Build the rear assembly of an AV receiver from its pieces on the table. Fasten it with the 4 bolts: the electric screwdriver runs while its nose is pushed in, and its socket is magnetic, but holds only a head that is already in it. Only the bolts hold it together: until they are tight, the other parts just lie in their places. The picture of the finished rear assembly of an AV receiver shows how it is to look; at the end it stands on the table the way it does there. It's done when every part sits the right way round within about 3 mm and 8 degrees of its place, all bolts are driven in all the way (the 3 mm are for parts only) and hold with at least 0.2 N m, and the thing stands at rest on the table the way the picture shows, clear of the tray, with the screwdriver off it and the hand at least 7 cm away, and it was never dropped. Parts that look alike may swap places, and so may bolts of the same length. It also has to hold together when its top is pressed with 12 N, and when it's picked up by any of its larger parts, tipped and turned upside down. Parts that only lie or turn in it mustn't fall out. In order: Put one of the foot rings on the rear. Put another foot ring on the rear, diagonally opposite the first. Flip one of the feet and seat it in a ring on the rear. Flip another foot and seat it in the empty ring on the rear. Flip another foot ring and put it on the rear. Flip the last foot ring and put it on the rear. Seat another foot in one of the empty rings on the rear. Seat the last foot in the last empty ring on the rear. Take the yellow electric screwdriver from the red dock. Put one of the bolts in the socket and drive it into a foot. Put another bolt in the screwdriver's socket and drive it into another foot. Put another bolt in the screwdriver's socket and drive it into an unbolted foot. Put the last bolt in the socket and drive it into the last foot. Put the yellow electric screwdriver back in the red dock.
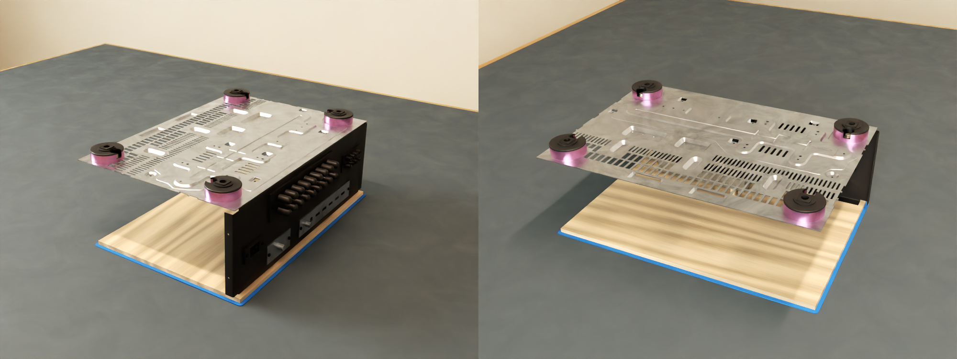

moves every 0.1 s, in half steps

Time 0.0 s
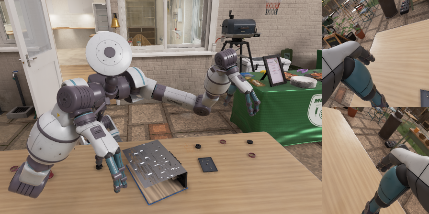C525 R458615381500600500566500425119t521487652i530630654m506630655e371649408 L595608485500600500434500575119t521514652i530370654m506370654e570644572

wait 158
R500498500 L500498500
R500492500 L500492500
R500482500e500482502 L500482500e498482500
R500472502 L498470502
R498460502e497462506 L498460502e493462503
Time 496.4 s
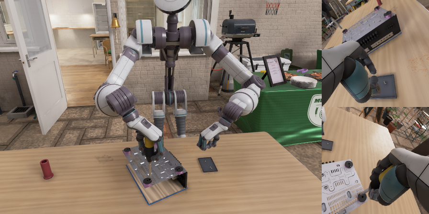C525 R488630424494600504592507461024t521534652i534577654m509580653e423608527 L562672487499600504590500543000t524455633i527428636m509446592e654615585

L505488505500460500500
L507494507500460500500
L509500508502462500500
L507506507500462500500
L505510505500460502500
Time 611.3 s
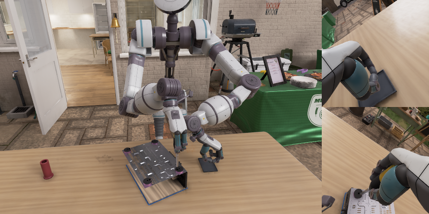C525 R518631440501600506513506401024t521534652i534577654m509580654e452633540 L567684476501600492400502506000t525449633i528434634m508445584e628600543

L501484504502540502500
L499484506502540500500
L499484506500540500500e535466506
L501486508502540500500
L501484506502540500500
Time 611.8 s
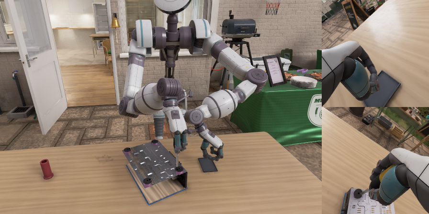C525 R518631439501600506513505401024t521534652i534577654m509580654e452633540 L566680477499600493408502540000t525449633i528434634m508445584e637593545

L501486508502540500500
L501486508502540500500e538468513
L503486509502540500500
L501486508502540500500
L502486511502540500500e537468519
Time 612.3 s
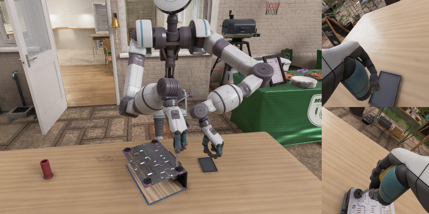C525 R518631439501600506513505401024t521534652i534577654m509580654e452633540 L566677479498600496428501569000t525449633i528434634m508445584e646585548

L500486510500540500500
L502486511500540500500
L502490513502540500500e535468520
Rm499483493 L502490513502540500500
Rt503533488 L500488512502540500500
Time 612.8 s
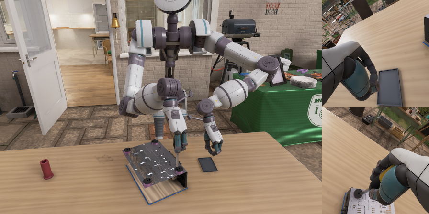C525 R518631440501600506513505401024t521534652i534577654m509580654e452632540 L567674482498600498456501590000t525449633i528434634m508445584e654577552

L500490514502540500500
L502490513500540500500e531468522
L502490514500540500500
L502492514500540500500
L499494516502540500500
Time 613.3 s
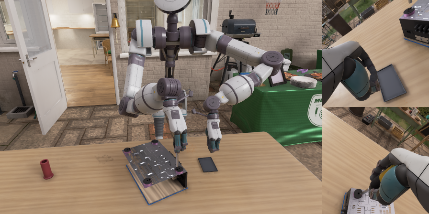C525 R518631439501600506513505401023t521534653i534577654m508580654e452632540 L566672485498600499490501600000t525449633i528434634m508445584e661571557

L501496516502540500500e523470518
L501496516500540500500
L502496514500540500500
L499498516500538498500
L500498514500534498500
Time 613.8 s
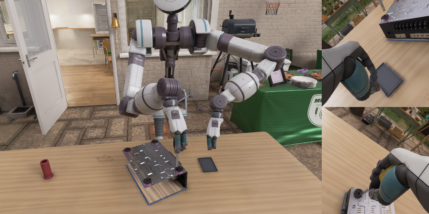C525 R518631440501600506513506401023t521534653i534577654m508580654e452632541 L566671490500600499525501597000t525449633i528434634m508445584e666564561

L500498514499526496500e504478499
L500496512495518491500
L496496513494510489500
L496496513492502486500
L496496513493500484500
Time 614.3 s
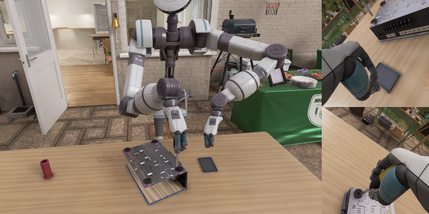C525 R518631439501600506513505401023t521534653i534577654m508580654e452632540 L566670493508600495538502592000t525449633i528434634m508445584e666562561

L498496514493498484500
L498496514491500484500
L498496514491500484500
L495498515491500484500
L496498513491498484500
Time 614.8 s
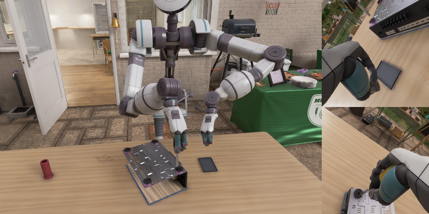C525 R518631439501600506513506401023t521534653i534577654m508580654e452632540 L566669496521597487538504592000t525449633i528434634m508445584e664564558

L498498514491498484500
L498496512491498484500e483506481
L496496513491500484500
L496496513491500484500
L498498514491500482500
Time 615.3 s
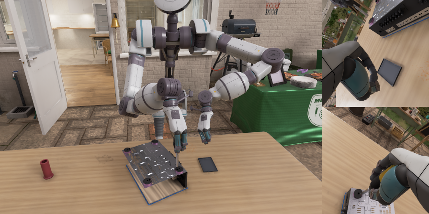C525 R518631439501600506513505401023t521534653i534577654m508580654e452632540 L566668499533592480538506592000t525449633i528434634m508445584e660567555

L498496514491498484500
L496498513491498484500
L496498513491498484500
L496498511491500482500
L498496512493500483500e474508475
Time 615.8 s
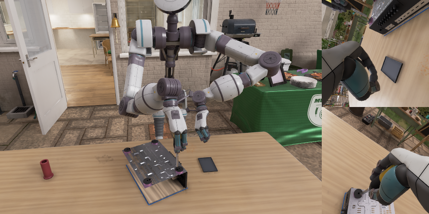C525 R518631440501600506513506401023t521534653i534577654m508580654e452632540 L566667501544586474538508592000t525449633i528434634m508445584e655571550

L498498514493500484500
L496498513491498484500
L498498512491498484500
L496498511491498482500
L498498514491500482500
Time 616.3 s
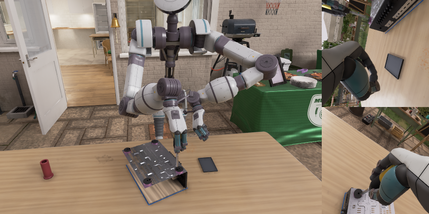C525 R518631439501600506513505401023t521534653i534577654m508580654e452633540 L566666504556576468539510592000t525449633i528434634m508445584e649574545

L496498513491500484500
L498496512491500484500
Rt503532488 L498498512491498484500e473526489
L498500514491498482500e478534496
L498500514493498484500e480538500
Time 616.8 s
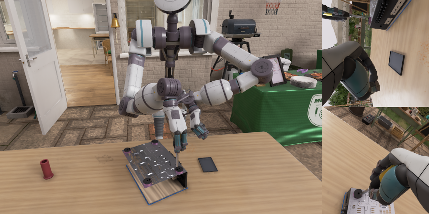C525 R518631439501600506513506401023t521534652i534577654m508580654e452632540 L566665507566565463540512591000t525449632i528434634m508445584e643580543

L498498512491500484500e482534501
L498498512491500484500e481534503
R502496502 L498498514491500482500e481534503
R503494507500496500500 L498498514491498482500e481536505
R511488516502490500500 L498500514491498484500e487544514
